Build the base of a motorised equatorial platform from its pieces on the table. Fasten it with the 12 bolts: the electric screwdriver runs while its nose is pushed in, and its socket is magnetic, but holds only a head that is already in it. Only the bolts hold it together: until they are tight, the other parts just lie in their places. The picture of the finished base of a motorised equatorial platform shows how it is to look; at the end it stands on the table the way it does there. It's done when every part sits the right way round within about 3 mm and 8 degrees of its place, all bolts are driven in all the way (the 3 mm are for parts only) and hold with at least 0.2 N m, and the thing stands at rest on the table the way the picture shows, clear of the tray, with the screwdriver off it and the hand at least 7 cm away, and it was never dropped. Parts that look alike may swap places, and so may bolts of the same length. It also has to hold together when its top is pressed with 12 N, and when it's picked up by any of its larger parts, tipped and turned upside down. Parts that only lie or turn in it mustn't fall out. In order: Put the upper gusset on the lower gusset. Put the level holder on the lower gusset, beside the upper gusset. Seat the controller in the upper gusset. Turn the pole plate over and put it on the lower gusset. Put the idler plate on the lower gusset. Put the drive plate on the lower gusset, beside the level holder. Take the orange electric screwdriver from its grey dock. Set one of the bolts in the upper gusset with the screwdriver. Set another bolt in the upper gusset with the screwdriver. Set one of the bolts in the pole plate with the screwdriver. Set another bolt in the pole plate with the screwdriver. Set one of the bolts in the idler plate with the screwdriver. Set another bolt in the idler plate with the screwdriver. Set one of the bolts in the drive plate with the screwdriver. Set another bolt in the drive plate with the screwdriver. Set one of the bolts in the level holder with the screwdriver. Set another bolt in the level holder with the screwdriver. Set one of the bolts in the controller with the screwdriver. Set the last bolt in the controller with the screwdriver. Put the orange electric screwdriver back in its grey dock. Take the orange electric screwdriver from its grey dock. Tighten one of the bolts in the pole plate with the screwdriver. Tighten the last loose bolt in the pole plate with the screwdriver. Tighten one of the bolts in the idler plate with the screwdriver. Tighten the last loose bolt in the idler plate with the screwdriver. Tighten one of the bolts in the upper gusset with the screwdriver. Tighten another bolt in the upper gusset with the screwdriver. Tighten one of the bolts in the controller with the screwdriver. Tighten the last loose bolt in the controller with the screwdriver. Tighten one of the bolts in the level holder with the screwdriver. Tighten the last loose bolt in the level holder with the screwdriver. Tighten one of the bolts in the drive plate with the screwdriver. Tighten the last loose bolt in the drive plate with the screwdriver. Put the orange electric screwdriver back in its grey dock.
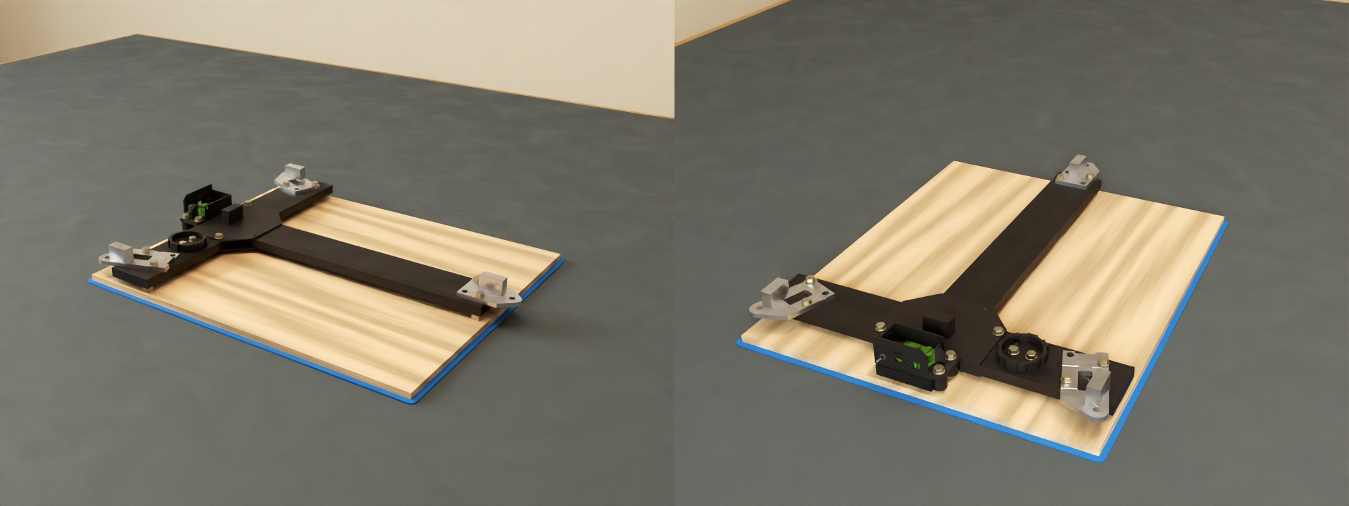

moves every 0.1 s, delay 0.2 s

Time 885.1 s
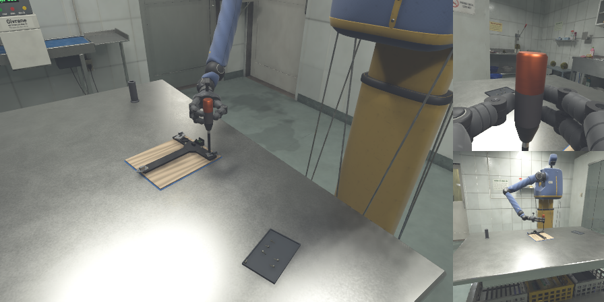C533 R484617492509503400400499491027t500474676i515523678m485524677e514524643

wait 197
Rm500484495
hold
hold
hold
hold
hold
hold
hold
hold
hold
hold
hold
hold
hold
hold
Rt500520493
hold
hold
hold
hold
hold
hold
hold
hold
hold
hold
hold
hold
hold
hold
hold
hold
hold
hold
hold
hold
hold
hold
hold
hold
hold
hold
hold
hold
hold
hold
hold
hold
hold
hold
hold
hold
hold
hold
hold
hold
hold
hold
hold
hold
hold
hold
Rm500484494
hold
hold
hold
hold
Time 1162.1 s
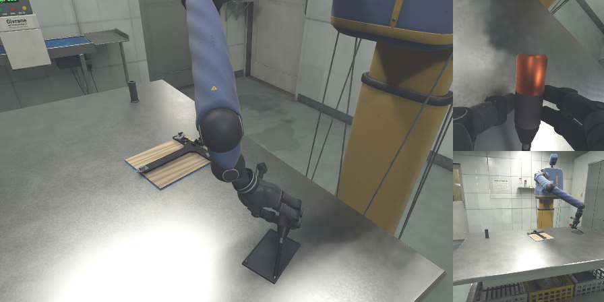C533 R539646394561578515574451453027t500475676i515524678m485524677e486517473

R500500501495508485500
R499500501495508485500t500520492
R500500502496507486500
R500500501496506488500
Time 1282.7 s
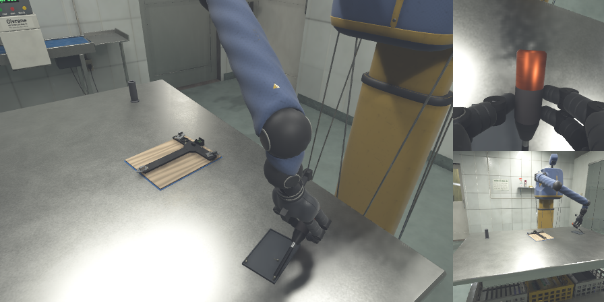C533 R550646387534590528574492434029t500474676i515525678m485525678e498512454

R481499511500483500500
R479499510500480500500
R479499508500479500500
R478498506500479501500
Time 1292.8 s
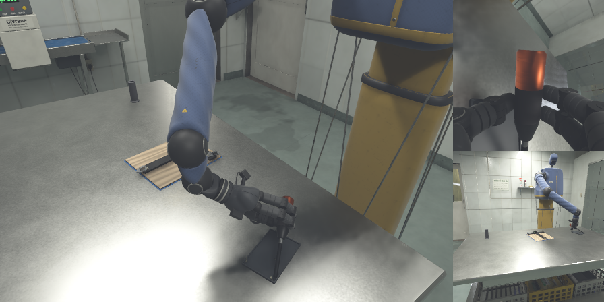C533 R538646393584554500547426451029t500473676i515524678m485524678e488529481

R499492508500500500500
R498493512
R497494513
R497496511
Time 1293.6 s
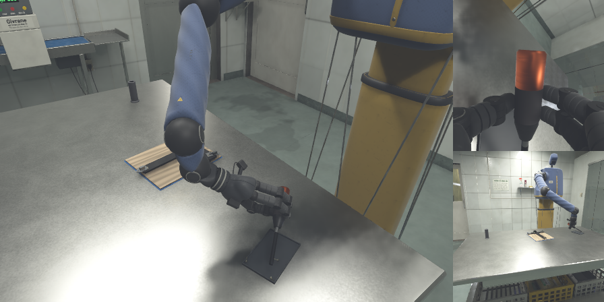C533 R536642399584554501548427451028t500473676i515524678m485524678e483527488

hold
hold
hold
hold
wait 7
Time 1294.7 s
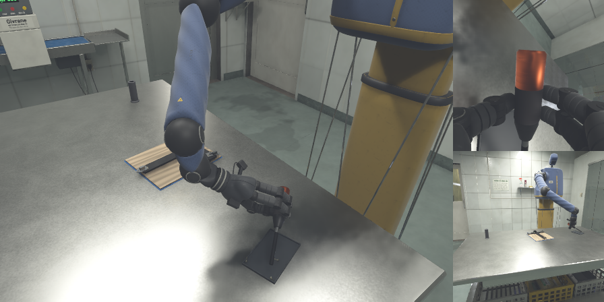C533 R536643400584554501548427451028t500473676i515524678m485524678e483527488

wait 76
R501497500499500501500
R500496499497499501500
R499494496492496501500
R498493492485493503500
R495493486476488505500
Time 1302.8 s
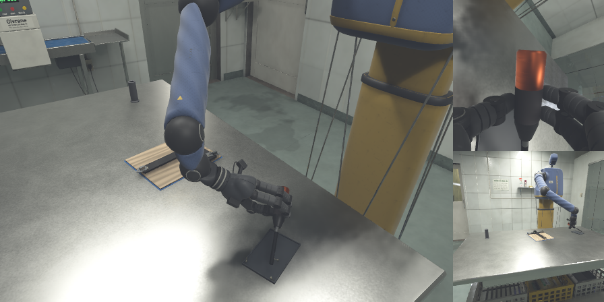C533 R535642399584555500549426454029t500473676i515524678m485524678e482526489

R492494480467484507500
R490496473460480510500
R488499469456477512500
R487500465455475513500
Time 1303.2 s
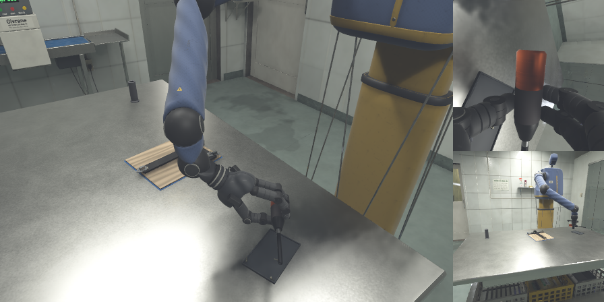C533 R532640392579561493561420498029t500473676i515524678m485524678e479521490

R485501465455474515500e499484488
R484501464455474517500
R484500463456474518500
R485499463458473520500
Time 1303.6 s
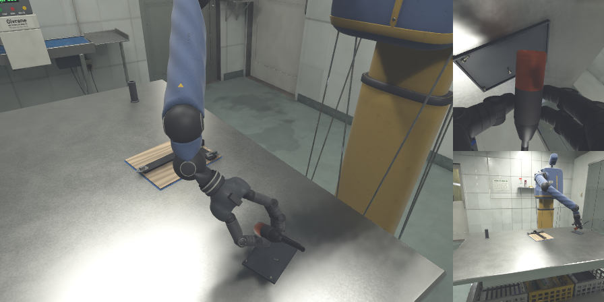C533 R524642374570567477558465574028t500473676i515524678m485524678e478512484

R485497463459473522500
R485496463460473523500
R486495463461473524500
R485495464461473526500
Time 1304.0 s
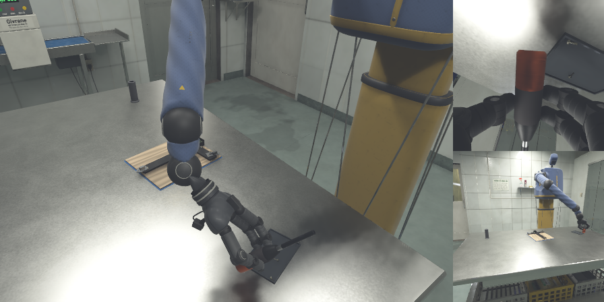C533 R518642360563569465526524593028t500473676i515524678m485524678e479508479

R488496465462472528500
R488496467465473529500t500520493e514495477
R490496468467475530500
R493497473471478527500e513506485
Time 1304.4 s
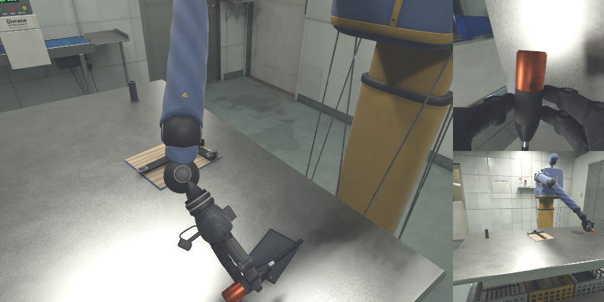C533 R511641344554568450470571564028t500474676i515525678m485524678e483505471

R496498480476482522500e508516497
R497499487483488516500e504519503
R497501493490493510500
R499500496495497505500e503512501
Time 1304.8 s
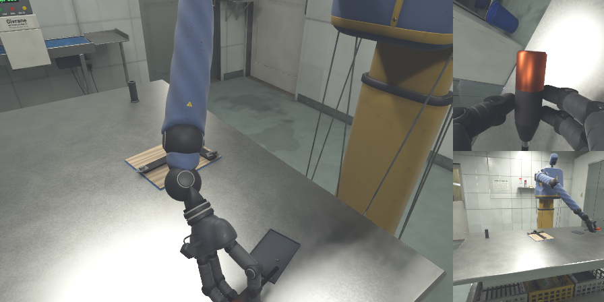C533 R508641333547565440430569519028t500474676i515525678m485525678e487504464

hold
hold
hold
hold
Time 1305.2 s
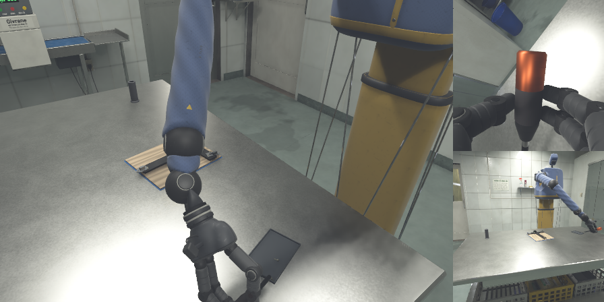C533 R507641331545564438425565511028t500474676i515525678m485525678e487508466

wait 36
R502499501
R502501501m500484494e503510501
R502504502
R502505503e503515504
R502504503
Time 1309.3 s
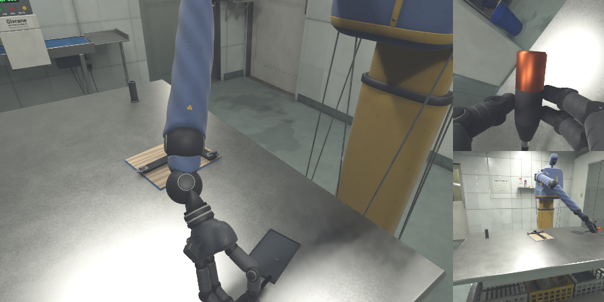C533 R507642332545564438425565512028t500474676i515525678m485525678e487508466

R502501503e501510504
R503499503
R504499504e500508505
R505498503
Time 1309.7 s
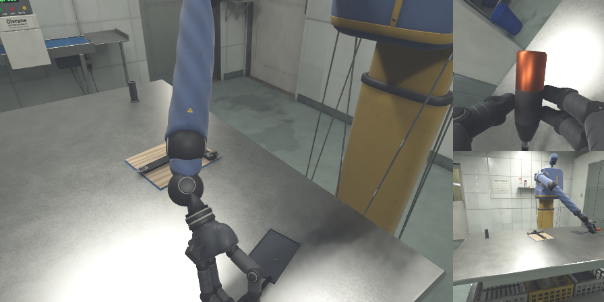C533 R508644333545564437425565512028t500474676i515525678m485525678e487512469

R505498503
R505497502
R504498502
R504498502
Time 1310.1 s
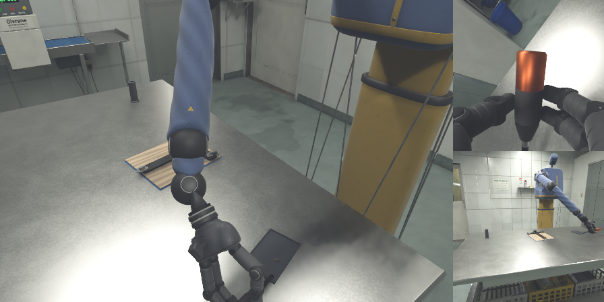C533 R509644334545564437425565512028t500474676i515525678m485525678e486512471

R505497502
R506498503
R505498504
R505498505
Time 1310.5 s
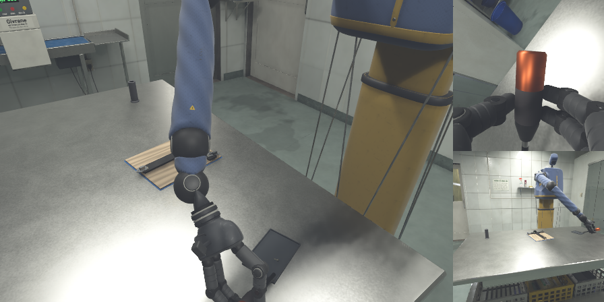C533 R511644335545564437425565512028t500474676i515525678m485525678e485512471

R505498505
R505499505
R504498503
R503498502
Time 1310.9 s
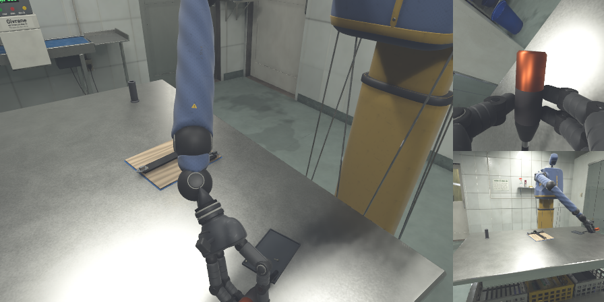C533 R513644337545564437425565512028t500474676i515525678m485525678e484511473

hold
hold
hold
hold
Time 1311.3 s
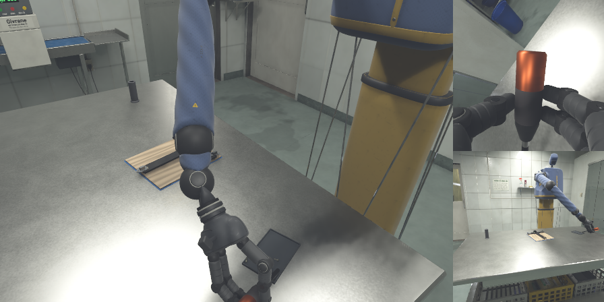C533 R513644338545564437425565512028t500474676i515525678m485525678e484511473

hold
hold
hold
hold
hold
hold
hold
hold
hold
hold
hold
hold
hold
hold
hold
hold
hold
hold
hold
hold
hold
hold
hold
hold
hold
hold
hold
hold
hold
Rm500484495
hold
hold
hold
hold
hold
hold
hold
hold
hold
hold
hold
hold
hold
hold
hold
Rt500519493
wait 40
Ri500484494
hold
hold
hold
hold
hold
hold
hold
hold
hold
hold
hold
hold
hold
hold
hold
hold
hold
hold
hold
hold
hold
hold
hold
hold
hold
hold
hold
hold
hold
hold
hold
hold
hold
hold
hold
hold
hold
R500497499
R498496498
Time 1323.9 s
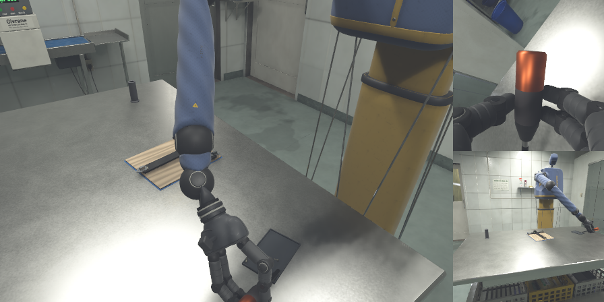C533 R513644338545564437425565512028t500474676i515524677m485525678e484511473

R496496495
R492496492
R490496490
R490498491
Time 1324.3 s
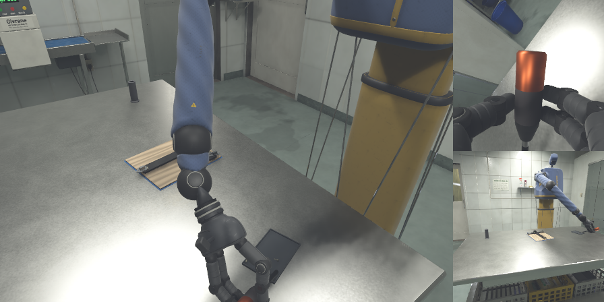C533 R511643336545564437425565511028t500474676i515524677m485525678e485511472

R493500493500500501500
R497501496i500485495
R501501499
R502501501
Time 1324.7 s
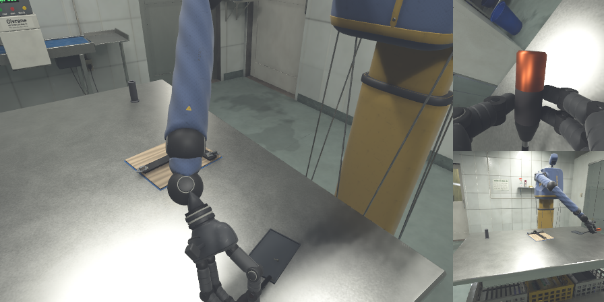C533 R507644333545564438425565511028t500474676i515524677m485525678e486512470

R503499502
R503498503
R504498503
R505498502
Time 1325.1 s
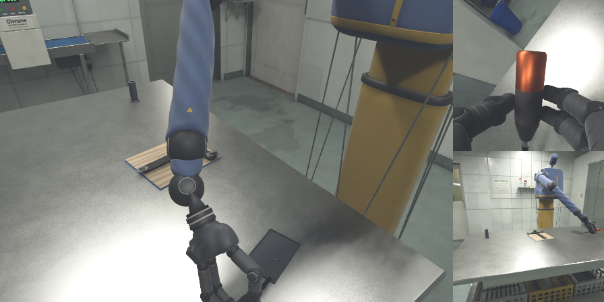C533 R508645333545564438424564511028t500474676i515524677m485525678e487513470

R505498502
R505498502
R505498502
R505497503
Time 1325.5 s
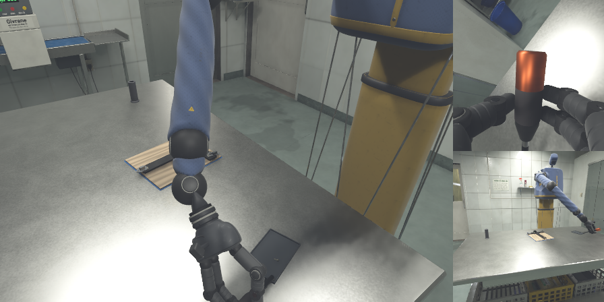C533 R509645334545564437424564511028t500474676i515524677m485525678e486513470

R505498504
R505498504
R505498504
R505498505
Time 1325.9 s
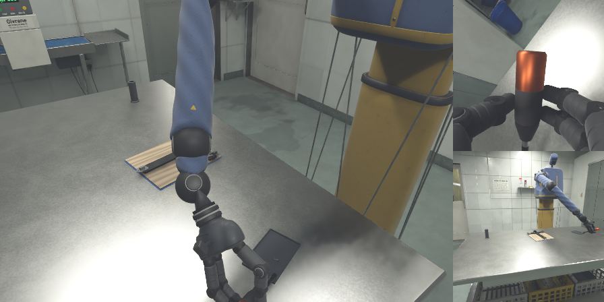C533 R511645336545564437424564511028t500474676i515524677m485525678e485512472

R505498505
R504498503
R503498502
hold
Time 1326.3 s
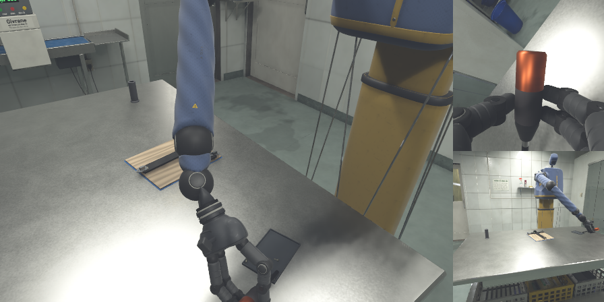C533 R513644337545564437424564511028t500474676i515524677m485525678e484511473

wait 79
Rm500483494
hold
hold
hold
hold
hold
hold
hold
hold
hold
hold
hold
hold
hold
hold
hold
hold
hold
hold
hold
hold
hold
R500497499
R498495498
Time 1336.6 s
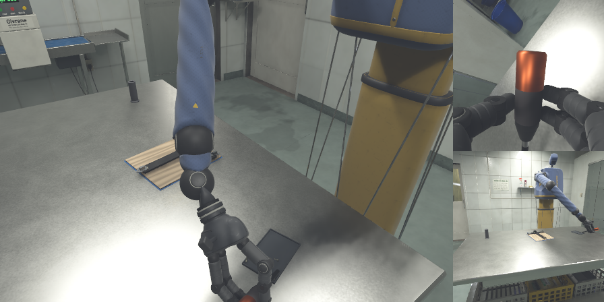C533 R513645338545564437424564511028t500474676i515524677m485525678e484511473

R495494495
R492495492
R492498492
R495501494
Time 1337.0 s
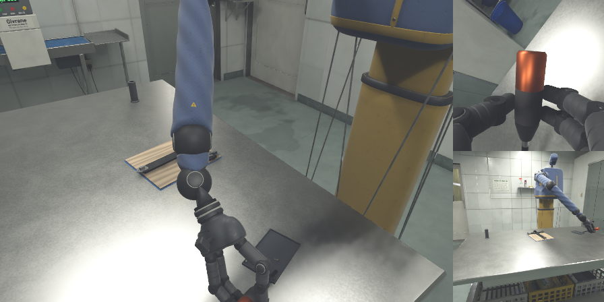C533 R511643336545564437424564511028t500474676i515524677m485524678e484511472

R497502497
R501502500
R502500502
R504499504
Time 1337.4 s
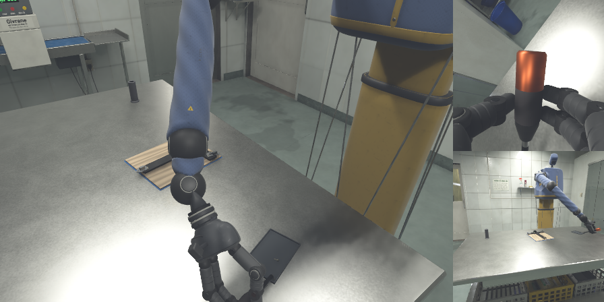C533 R509645334545564438424565511028t500474676i515524677m485524678e486513470

R504498504
R504498504
R504498504
R504498505
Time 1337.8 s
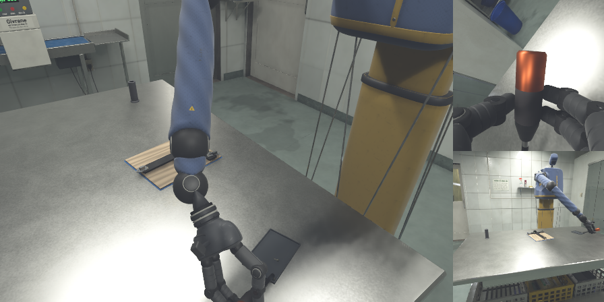C533 R510645335545564437424564511028t500474676i515524677m485524678e485512471

R505498505
R505498505
R505499504
R505499504
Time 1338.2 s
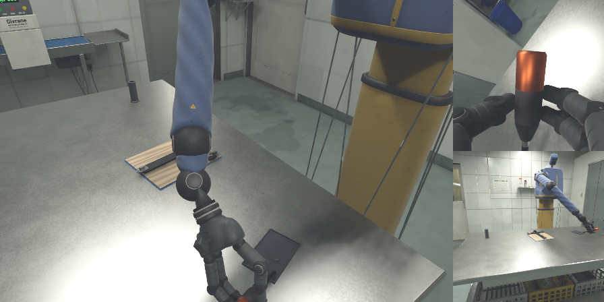C533 R511645337545564437424564511028t500474676i515524677m485524678e484512473

R505499504
R504498503
hold
hold
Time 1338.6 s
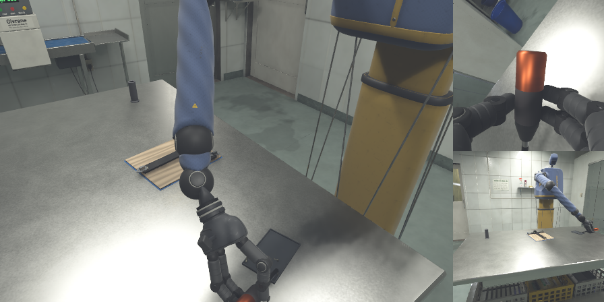C533 R513645339545564437424564511028t500474676i515524677m485525678e483511474

R502498500
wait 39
R501497500
R501496500
R499495500500499500500
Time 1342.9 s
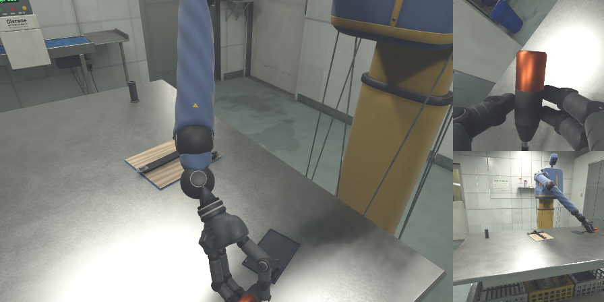C533 R513645339545564437424564511028t500474676i515524677m485525678e483511474

R498494500500498500500
R495493498501496500500
R491493498501493500500
R487493498501491500500
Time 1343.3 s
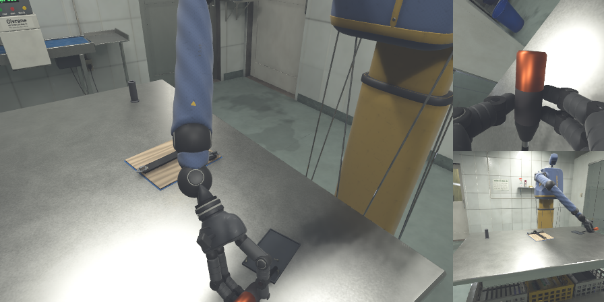C533 R512644339546564439424565510028t500474676i515524677m485524678e483510474

R484495499501489500500
R484496499501489501500
R487497499500490501500
R491497500500492500500
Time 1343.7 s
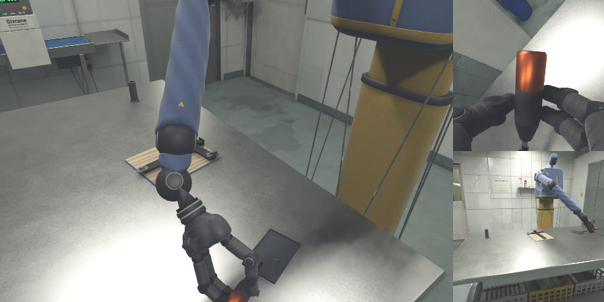C533 R506642339555565447424565500028t500474676i515524677m485524678e486509469

R495497500500495500500
hold
R500498501
hold
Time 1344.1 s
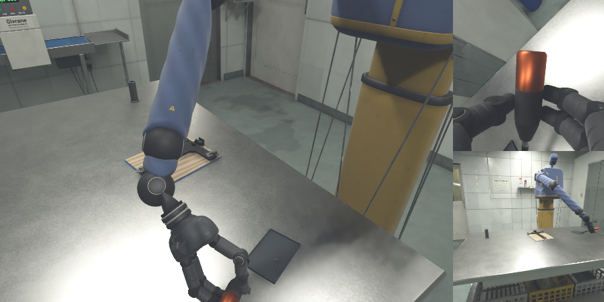C533 R502641339560565453424564492028t500474676i515524677m485524678e490511464

hold
hold
Rt500520493
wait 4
R501498500500499500500
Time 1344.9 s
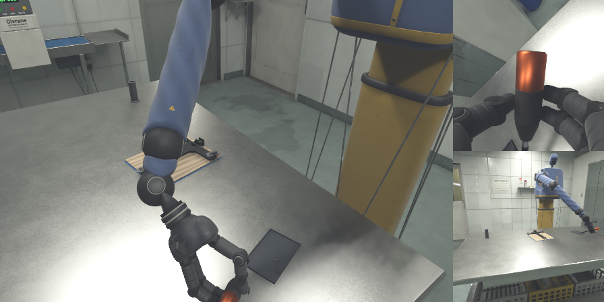C533 R502641339560565453424564492028t500474676i515524677m485525678e490511464

hold
hold
hold
hold
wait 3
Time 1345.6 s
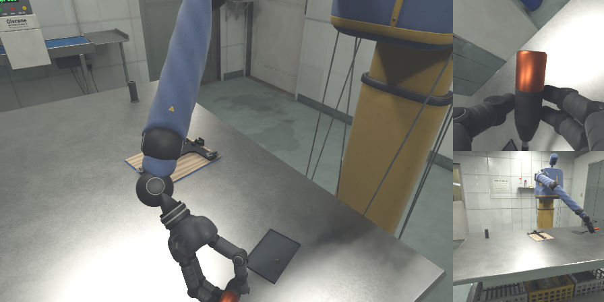C533 R502642339560565453424564491028t500474676i515524677m485525678e490511464

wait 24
R501499502
R500500506
R499500511
R497500515
R497502515
R499504511
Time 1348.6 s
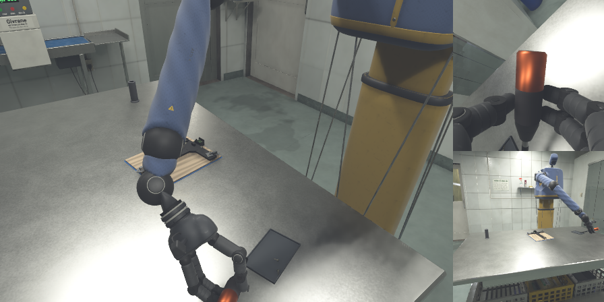C533 R502642341560565453424564491028t500474676i515524677m485525678e489510466

R501504506
R502504502
R503502500
R503500499
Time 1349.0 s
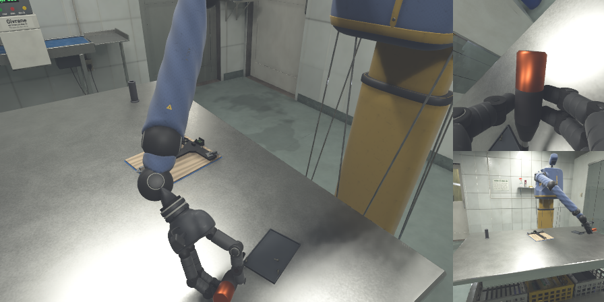C533 R501644346560565453424564491028t500474676i515524677m485525678e487511469

R503499498
R504498498
R504497499t500520492
R503497499
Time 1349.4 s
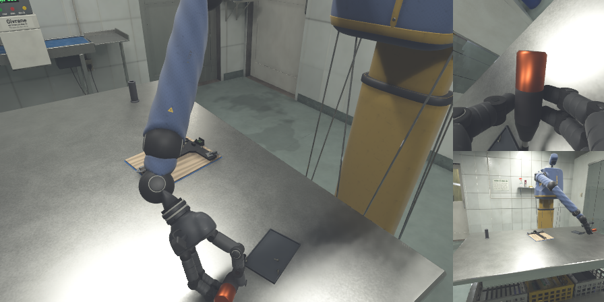C533 R501646346560565453424564491028t500474676i515524677m485525678e487512468

R503496498
R502493497i500486496
R501492495
R499493492
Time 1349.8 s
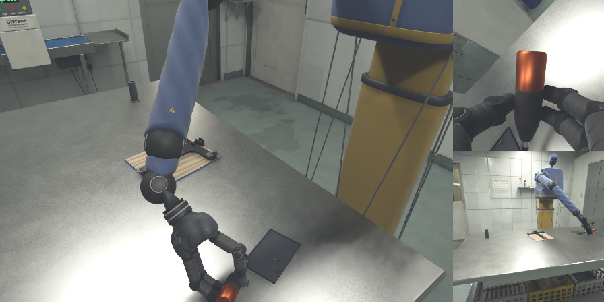C533 R502645345560565453424564491028t500474676i515524677m485525678e488512468

R499495490i500485495
R499496490
R500497493
hold
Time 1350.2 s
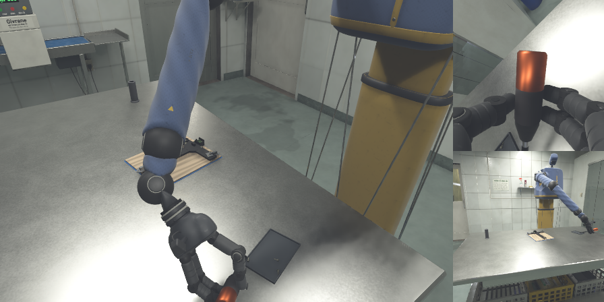C533 R501643342560565453424564491028t500474676i515525678m485525678e489511466

R501498500
hold
hold
hold
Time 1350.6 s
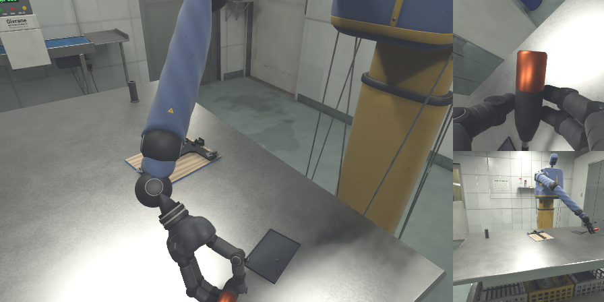C533 R501643340560565453424564491028t500474676i515525678m485525678e490512464

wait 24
Rt500519493
hold
hold
hold
hold
hold
hold
hold
hold
hold
hold
hold
hold
hold
hold
hold
R503497500500499499500
R504496499500498498500
R506496499499497497500
R507495499499495497500
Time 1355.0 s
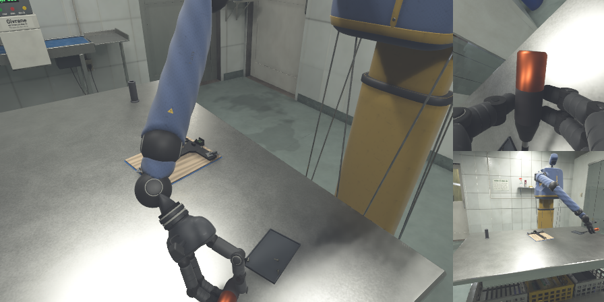C533 R502643340562564454425566490028t500474676i515525678m485525678e491513464

R508496499499494496500
R507496499499495496500
R506498501499497497500
R504497500
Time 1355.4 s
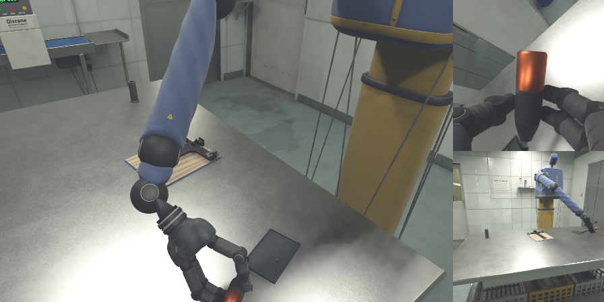C533 R504642339568560457429569484028t500474676i515525678m485525678e494516462

hold
hold
R501498500500499500500
hold
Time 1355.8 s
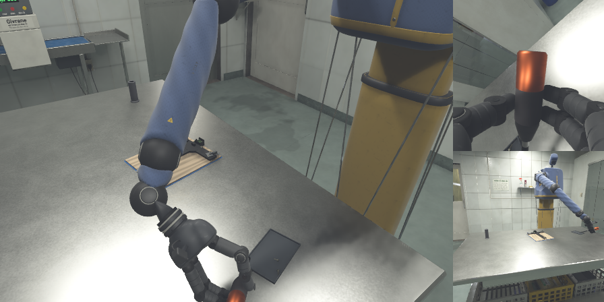C533 R505641340570558458431570482028t500474676i515525678m485525678e495519461

R502498500500500500500
hold
hold
hold
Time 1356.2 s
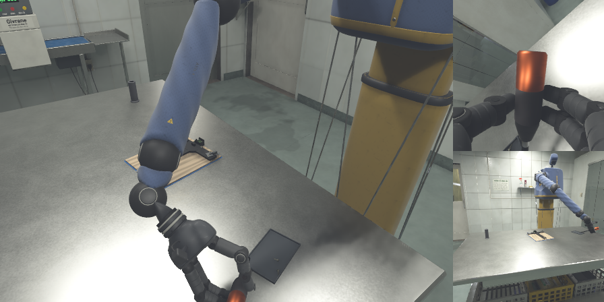C533 R505641339570558459431570482028t500474676i515525678m485525678e496519461

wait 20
Ri500484495
hold
hold
hold
hold
R501499501
R501502501
R501505502
R502507502
R501507502
